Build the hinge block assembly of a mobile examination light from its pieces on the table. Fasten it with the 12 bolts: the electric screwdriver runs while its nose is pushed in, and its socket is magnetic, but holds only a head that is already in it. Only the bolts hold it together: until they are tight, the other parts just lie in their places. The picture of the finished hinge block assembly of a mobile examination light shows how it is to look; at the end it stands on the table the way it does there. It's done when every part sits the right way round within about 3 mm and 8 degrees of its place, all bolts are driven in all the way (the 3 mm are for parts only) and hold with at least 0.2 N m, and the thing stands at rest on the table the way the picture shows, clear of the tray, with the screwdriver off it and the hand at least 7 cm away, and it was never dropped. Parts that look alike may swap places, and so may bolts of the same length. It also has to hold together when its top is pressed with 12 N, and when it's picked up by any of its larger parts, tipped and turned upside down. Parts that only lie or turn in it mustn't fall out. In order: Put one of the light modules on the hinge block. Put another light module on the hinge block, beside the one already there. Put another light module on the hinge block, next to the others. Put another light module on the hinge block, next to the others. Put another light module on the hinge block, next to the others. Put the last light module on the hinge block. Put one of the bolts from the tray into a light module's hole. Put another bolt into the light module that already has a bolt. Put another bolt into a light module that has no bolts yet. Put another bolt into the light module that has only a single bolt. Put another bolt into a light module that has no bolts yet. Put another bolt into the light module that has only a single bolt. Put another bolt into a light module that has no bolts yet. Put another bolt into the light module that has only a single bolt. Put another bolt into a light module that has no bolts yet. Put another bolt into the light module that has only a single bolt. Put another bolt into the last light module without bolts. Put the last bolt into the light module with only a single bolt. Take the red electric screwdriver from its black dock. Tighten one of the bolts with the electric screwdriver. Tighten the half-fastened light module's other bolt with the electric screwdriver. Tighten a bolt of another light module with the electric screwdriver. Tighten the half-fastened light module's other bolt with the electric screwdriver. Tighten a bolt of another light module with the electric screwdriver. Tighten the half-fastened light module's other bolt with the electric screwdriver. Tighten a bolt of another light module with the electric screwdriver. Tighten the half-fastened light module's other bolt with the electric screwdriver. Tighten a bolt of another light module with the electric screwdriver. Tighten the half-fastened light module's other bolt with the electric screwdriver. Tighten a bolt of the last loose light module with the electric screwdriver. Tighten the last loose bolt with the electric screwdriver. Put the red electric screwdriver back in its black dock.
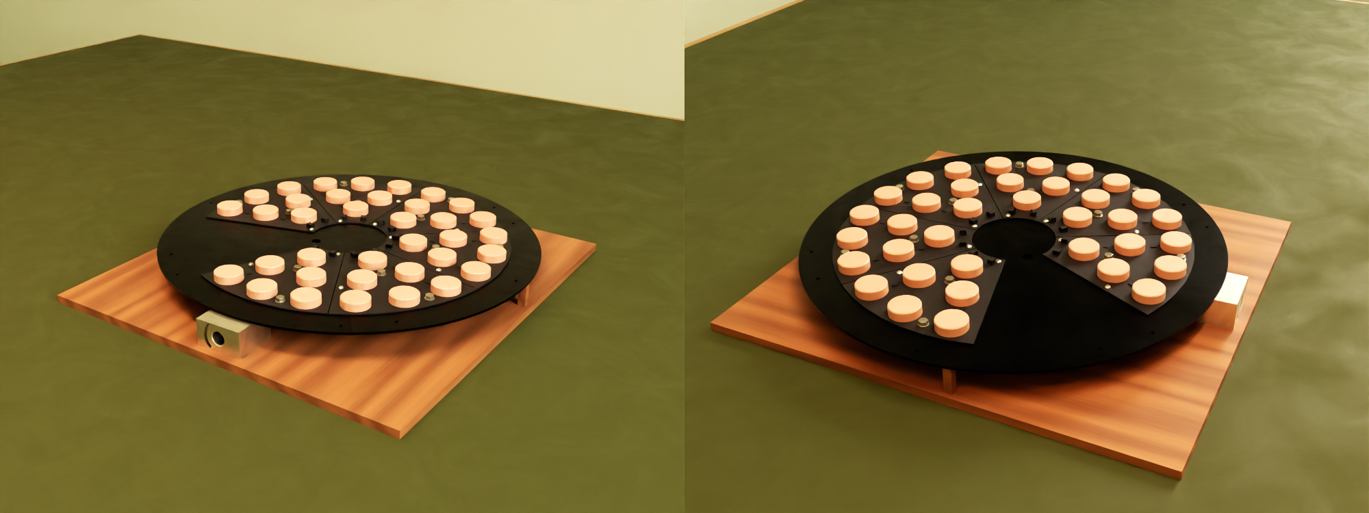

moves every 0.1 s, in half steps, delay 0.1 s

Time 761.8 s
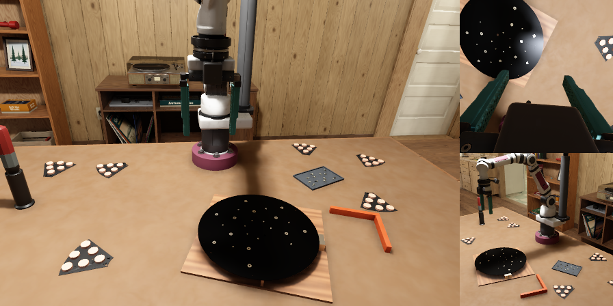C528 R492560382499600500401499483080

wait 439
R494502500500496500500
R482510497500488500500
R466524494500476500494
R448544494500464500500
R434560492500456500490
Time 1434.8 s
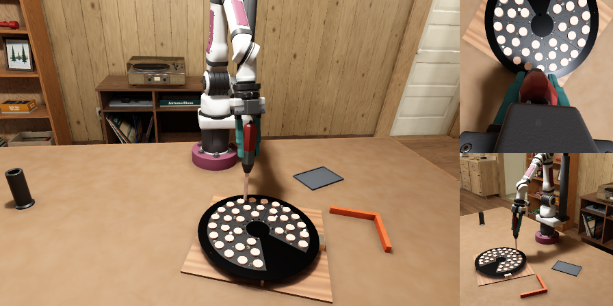C528 R515588414508596475405500469032

R506500500
hold
R504500502
R502502501
R500504500
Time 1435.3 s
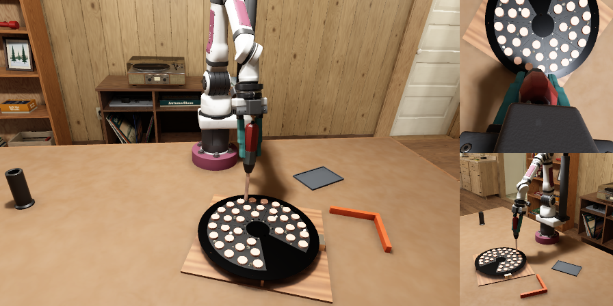C528 R517588414507596475405499469032

hold
R498506499
R498508499
R498508499
R500508500
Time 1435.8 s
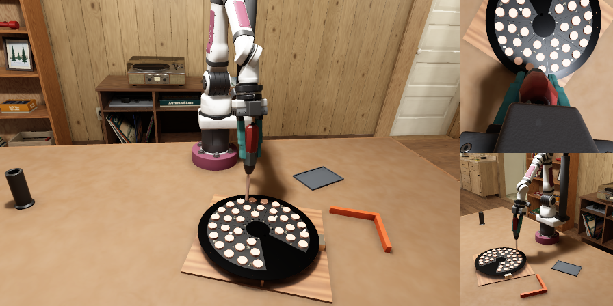C528 R517589414508596475405500469032

hold
hold
R497506501
hold
hold
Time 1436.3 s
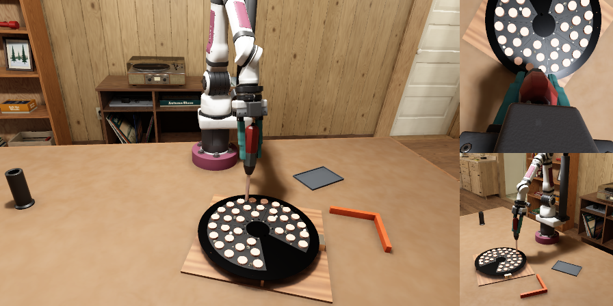C528 R517590414508596475405500469032

hold
hold
R500506500
hold
hold
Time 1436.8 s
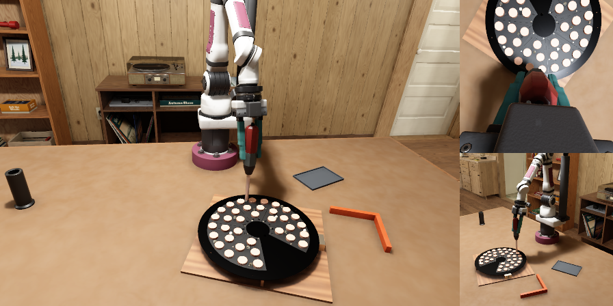C528 R517590414508596475405500469032

hold
R498508499
hold
hold
hold
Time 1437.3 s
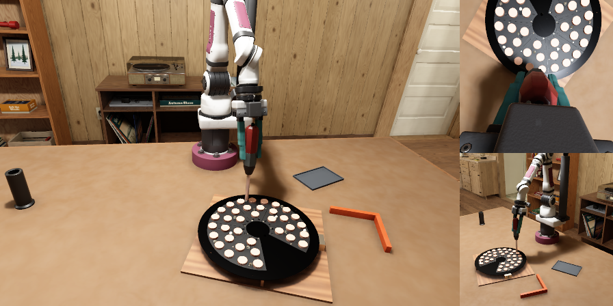C528 R517590414508596475405500469032

R498510499
hold
hold
hold
hold
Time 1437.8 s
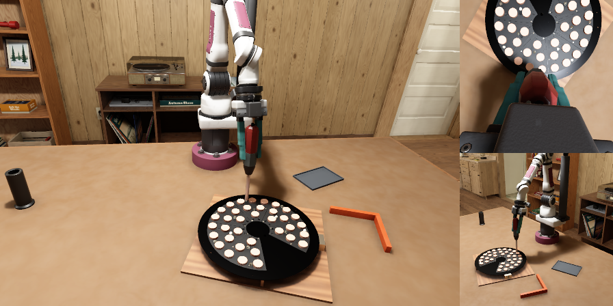C528 R517590414508596475405500469032

hold
hold
hold
R499510502
hold
